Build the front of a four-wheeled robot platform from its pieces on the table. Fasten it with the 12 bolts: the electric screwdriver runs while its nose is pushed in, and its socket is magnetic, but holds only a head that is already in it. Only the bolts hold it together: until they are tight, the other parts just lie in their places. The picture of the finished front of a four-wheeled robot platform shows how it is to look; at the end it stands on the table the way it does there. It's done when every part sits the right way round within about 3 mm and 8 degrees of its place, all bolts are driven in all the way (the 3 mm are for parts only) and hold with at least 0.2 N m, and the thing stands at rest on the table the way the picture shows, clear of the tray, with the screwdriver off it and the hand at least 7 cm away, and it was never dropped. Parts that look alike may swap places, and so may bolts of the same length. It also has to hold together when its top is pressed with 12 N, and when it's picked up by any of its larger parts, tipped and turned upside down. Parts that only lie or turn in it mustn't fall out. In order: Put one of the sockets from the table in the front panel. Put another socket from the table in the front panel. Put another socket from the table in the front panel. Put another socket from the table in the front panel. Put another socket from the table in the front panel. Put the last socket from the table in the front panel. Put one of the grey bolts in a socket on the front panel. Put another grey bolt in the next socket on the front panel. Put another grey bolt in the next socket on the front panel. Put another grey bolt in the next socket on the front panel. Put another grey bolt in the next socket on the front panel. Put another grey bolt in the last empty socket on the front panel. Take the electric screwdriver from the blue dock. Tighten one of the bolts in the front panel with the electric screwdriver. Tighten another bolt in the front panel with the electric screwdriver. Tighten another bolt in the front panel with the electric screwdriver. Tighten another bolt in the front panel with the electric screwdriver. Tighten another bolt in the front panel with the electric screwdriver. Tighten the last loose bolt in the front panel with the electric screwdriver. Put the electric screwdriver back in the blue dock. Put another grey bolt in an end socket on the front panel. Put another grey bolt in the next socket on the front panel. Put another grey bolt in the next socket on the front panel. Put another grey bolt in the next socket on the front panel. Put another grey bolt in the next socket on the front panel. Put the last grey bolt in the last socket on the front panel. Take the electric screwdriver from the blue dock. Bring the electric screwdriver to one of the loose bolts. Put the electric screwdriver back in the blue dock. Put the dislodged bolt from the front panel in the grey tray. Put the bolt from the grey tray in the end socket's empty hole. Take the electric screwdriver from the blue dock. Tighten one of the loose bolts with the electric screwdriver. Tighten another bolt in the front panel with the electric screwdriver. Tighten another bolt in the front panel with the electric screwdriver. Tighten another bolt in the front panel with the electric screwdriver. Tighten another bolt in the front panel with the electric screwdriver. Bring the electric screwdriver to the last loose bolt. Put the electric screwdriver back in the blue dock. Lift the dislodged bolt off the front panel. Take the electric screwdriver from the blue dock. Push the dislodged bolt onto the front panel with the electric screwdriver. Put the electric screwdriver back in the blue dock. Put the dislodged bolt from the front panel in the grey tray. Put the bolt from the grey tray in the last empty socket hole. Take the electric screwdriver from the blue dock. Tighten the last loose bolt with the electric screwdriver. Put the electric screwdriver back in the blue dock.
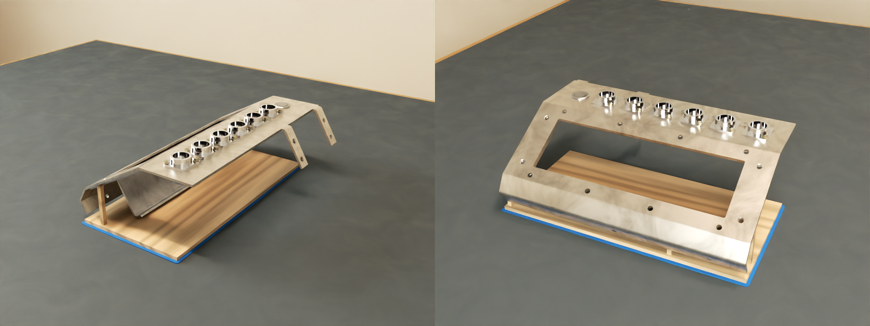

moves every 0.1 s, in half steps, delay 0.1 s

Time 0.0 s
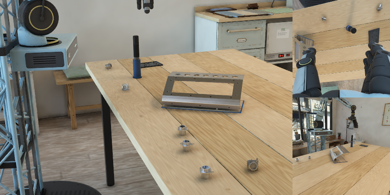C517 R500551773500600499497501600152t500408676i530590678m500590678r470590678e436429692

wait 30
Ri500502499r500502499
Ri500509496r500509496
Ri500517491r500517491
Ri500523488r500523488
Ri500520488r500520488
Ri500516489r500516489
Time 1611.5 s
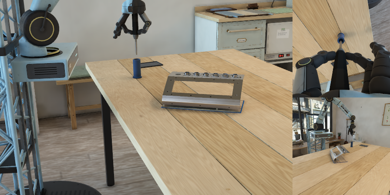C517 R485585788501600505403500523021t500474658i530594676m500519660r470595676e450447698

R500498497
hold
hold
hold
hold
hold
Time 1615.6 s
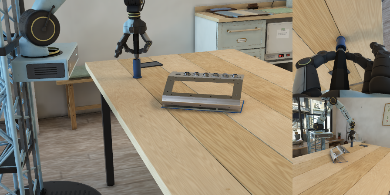C517 R486609789501600505403499523021t500474658i530594676m500519660r470595676e461457708

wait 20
R498500499
R498502499
R498504499
R500508497
R500510497
R498510499
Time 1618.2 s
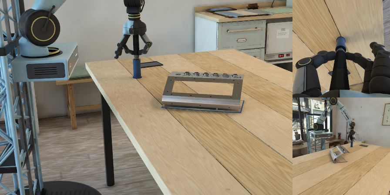C517 R485611788501600505403499523021t500474658i530594676m500519660r470595676e462457708

R498508499
R500508500
R498506499
R498506499t500512494
hold
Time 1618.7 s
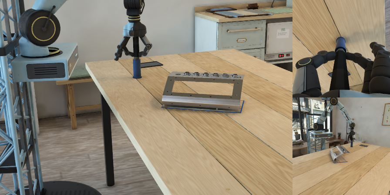C517 R485613789501600505403499523021t500474658i530594676m500519660r470595676e463458710

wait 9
R500502497t500507497m500489495
Rt500501500m500498500
Rt500499500m500500501
Rm500501500
Rt500499499
hold
Rt500495500m500504499
Rt500491501i500514493m500510499r500514492
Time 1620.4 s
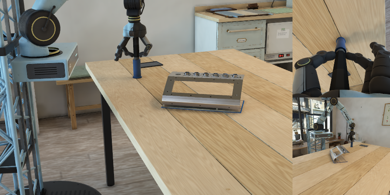C517 R485614789501600505403499523026t500472658i530594676m500521660r470595676e463458710

Rt500489501i500517491m500515499r500519489
Rt500493500i500521488m500510500r500520488
Rt500498500i500518488m500504501r500517488
Rt500501499i500513490r500512491
R500496500i500508493m500499500
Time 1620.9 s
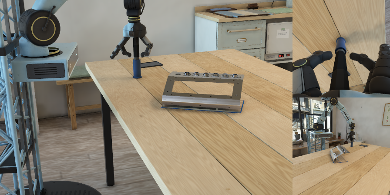C517 R485614788501600505403499523048t500463658i530619662m500534660r470618662e463458710

R500488500t500501500r500504496
R500472500
R500450500r500501499
R498430499r500505496
R497418500r500505496
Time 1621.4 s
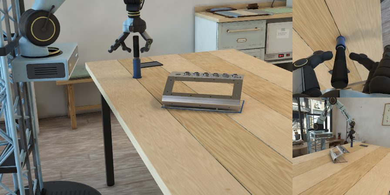C517 R485606788501600505403500523046t500464658i530624657m500533660r470621661e461456707

R499412502r500503497
R499410502
R499420502
R501440498r500503497
R503464500
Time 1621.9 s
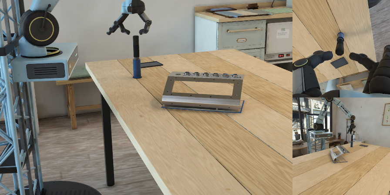C517 R485583789501600506403500523046t500464658i530624657m500533660r470622660e451447698

R501486498
R500496500
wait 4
R500500500
hold
Rm500499500r500503498
R513496487t500503500m500496500
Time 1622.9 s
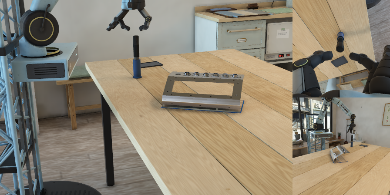C517 R485580789501600505403499523046t500464658i530624657m500533660r470622659e449446696

R530490470t500507500m500492500
R551490449t500510500m500490500
R566494433500504500500t500511500m500488500
R574500427500510500500t500511500m500488500
R576504425500516500500t500509500m500495500
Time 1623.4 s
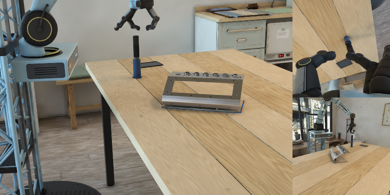C517 R497578777501600505403499525024t500474658i530624657m500522660r470624657e450445690

R576506425499522502500t500507500m500495500
R574506424497524500500t500498498i500499501m500496498r500499501
R573508425498526499500t500502497i500494505m500488495r500494505
R573510428498530499500t500507495i500493506m500483491r500493506
R576518428497532500500t500509495i500492506m500484491r500492506
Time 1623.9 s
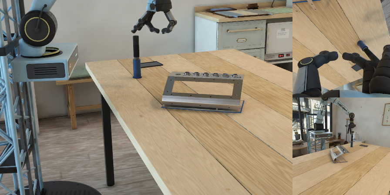C517 R517580757501600505411499545007t500480657i530621660m500510657r470622659e453445682

R577526426497532500500t500502502i500505496m500508504r500504496
R573532428497534500500
R572534430498534499500m500511506r500507495
R572536433498534499500e534522497
R573534431497536500500r500501500
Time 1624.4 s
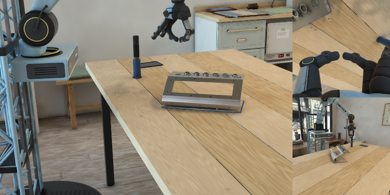C517 R538588738501600503429499571008t500483658i530625657m500514659r470625657e462450678

R572534433497536500500
R572536430500534500500
R571536431500532500500
R571536431498532499500
R572532430498532499500
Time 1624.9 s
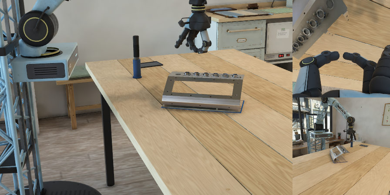C517 R557598719500600501456499590009t500483658i530625657m500515660r470625657e474458675

R570526428498530499500
R572518427499526502500
R573512425499524502500
R577508424498522499500
R576504425498518499500
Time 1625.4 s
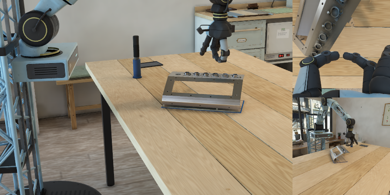C517 R577603700499600500480500598009t500483658i530625657m500515660r470625657e485468671

R574500427500512500500
R575500429
R573500431
R571504434500500497500
R554510448
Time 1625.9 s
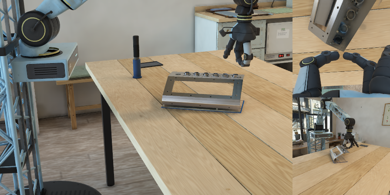C517 R598604680499600500488499599009t500483658i530625657m500515660r470625657e495481663

R534512469
R516508487
hold
hold
hold
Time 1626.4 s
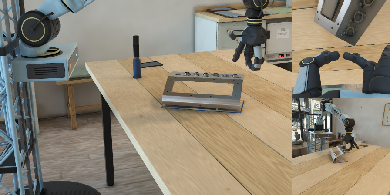C517 R604606674499600500488500599009t500483658i530625657m500515660r470625657e500488660

hold
hold
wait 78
R496500499500488500500
R488500498501470498500
R484500497503450497500
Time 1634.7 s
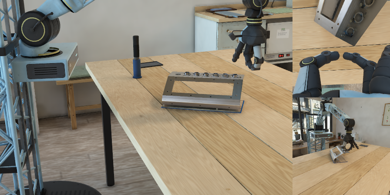C517 R604606674500600500484500599009t500483658i530625657m500515660r470625657e500488659

R483498496504432495500
R483500496505424497500
R483502496507422498500
R484502497508422499500
R483502499507422501500
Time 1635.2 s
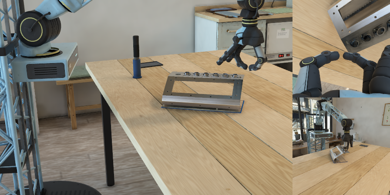C517 R600606674501600505430498571009t500483658i530625657m500515660r470625657e497485649

R484504497507422501500
R484508497507422501500
R481514495506434502500
R480516496503452503500
R484512500503474503500
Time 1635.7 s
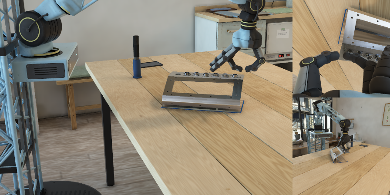C517 R595608673495599510400494508009t500483658i530625657m500515660r470625657e497490637

R490510499502490501500
R493506499
hold
hold
hold
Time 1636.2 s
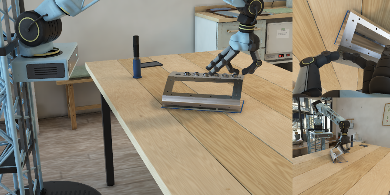C517 R592610673493599510400493495009t500483658i530625657m500515660r470625657e497491635

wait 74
Rt500501500
R500504500i500499500m500499500
R500510500t500502499i500497502m500498499r500497502
R500514500i500496503r500496504
R500512500i500494505r500494505
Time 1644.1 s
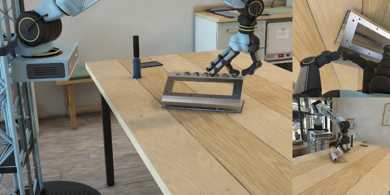C517 R592611673493599510400493496006t500484658i530623658m500514660r470623658e497491635

R500510500r500493505
R500506500i500495504m500499500r500495504
R500504500t500500501i500506495m500500501r500506495
R498502499
R498502499
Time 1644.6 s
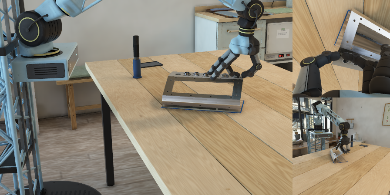C517 R592613673493599510400493496005t500485657i530620661m500513660r470620661e498493635

hold
hold
hold
hold
hold
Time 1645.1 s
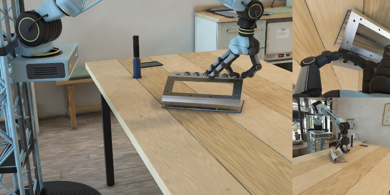C517 R592614673493599510400493496005t500485658i530624657m500513660r470624658e498493635

hold
hold
Rt500501500m500499500
Rt500505500m500495500
hold
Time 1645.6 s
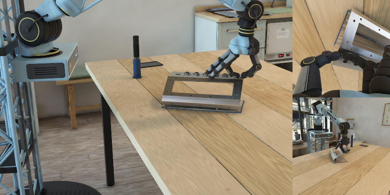C517 R592614673493599510400493496005t500485658i530624657m500513660r470624657e498493635

Rt500505500m500495500
Rt500499500m500499500
Rt500500499i500497503m500498498r500497502
Ri500494505r500495504
Rt500502499i500493506m500497499r500494505
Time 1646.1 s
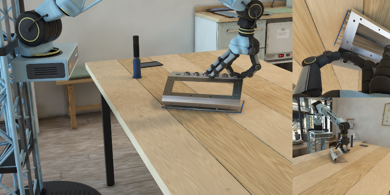C517 R592614673493599510400493496000t500487658i530623658m500510660r470622659e498492635

Rm500497499r500494505
Ri500495504r500495504
Rr500496503
hold
Ri500498501
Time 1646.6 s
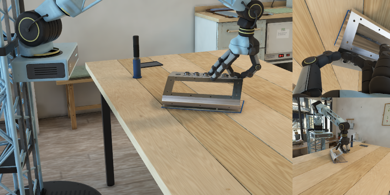C517 R592614673493599510400493496000t500487658i530615665m500510660r470615665e498493635

R500498500
R500496500
R500492500
R500490500
R500490500
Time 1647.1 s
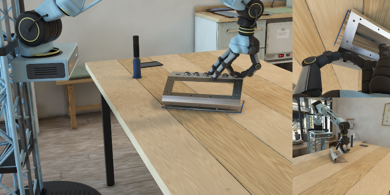C517 R592613673493599510400493496000t500487658i530614665m500510660r470615665e498492635

R500490500
R500492500
hold
hold
hold
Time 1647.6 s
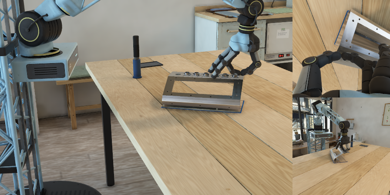C517 R592611673493599510400493496000t500487658i530614665m500510660r470615665e497491635

hold
hold
hold
R500498500
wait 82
R503496505
R505490512
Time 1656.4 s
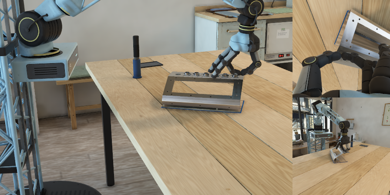C517 R592611673493599510400493496000t500487658i530614665m500510660r470615665e497491635

R509484526
R513480540
R518482559
R521488575
R522492583
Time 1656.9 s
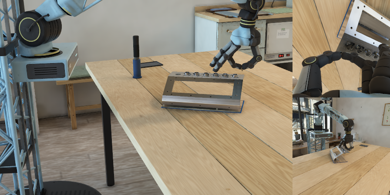C517 R596606684493599510400493496000t500488658i530614665m500509660r470615665e499492641

R519494586498502499500
R511498590498506499500
R498502592497510500500
R484504588497514500500
R472504583496516499500
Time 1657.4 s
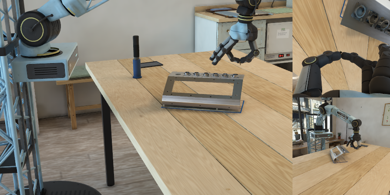C517 R598606708493599509400493501000t500488658i530614665m500509660r470615665e504495656

R463508579494516501500
R459512578494518501500
R457512576494518501500
R454506576496520502500
R451508577495522503500
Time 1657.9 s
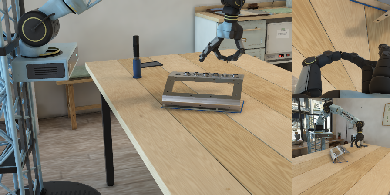C517 R587608729494600505402493518000t500488658i530614665m500509660r470615665e502491670

R451508577493522502500
R449510577493522502500
R449510577493522505500
R453512575493524505500
R456508578493524505500
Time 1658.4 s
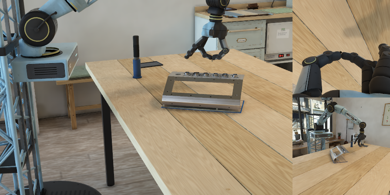C517 R574611749492600500408492539000t500488658i530614665m500509660r470615665e499487685

R454508576495524506500
R453512575496524505500
R452512572496524505500
R452508572493524505500
R455508572495524506500
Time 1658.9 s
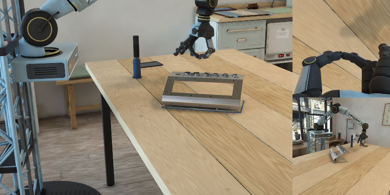C517 R561614769487599497421491560000t500488658i530614665m500509660r470615665e496489700

R457510573495524506500
R455510572496524505500
R451510574498524506500
R453508575498522506500
R454510576496522507500
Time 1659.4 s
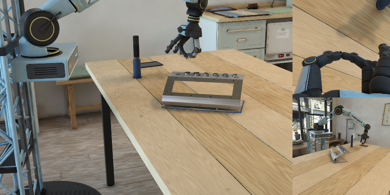C517 R548617789481598497437491577000t500488658i530614665m500509660r470615665e493493714

R455510579498520506500
R452508580498520506500
R451508577499520504500
R450512575499518504500
R453512575499516504500
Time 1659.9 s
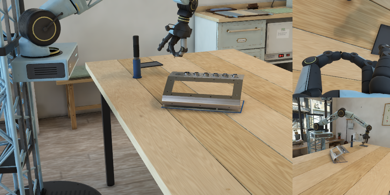C517 R535619810476597498454490588000t500488658i530614665m500509660r470615665e490499728

R454510576501514506500
R457514576499512504500
R461518577500508503500
R460522579502504501500
R461524577
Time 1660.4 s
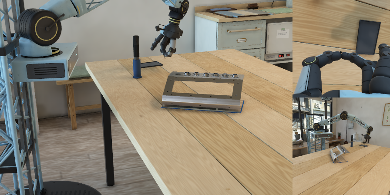C517 R523623831472596499464490593000t500488658i530614665m500509660r470615665e486508741

R464526577
R466528578
R469528571
R473528561
R482524540
